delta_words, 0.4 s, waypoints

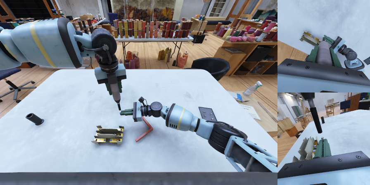R -101 491 313, -98 18 0, 0 0 100, 3. L -110 303 312, -1 100 0, 95 1 32, 36. Base. Head 0 45. Camera 604, 0 71 71, 100 0 0

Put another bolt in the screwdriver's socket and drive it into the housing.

R right 1 up 7 tipright 1 close 3 L up 1 close 36 B500500500 E500500
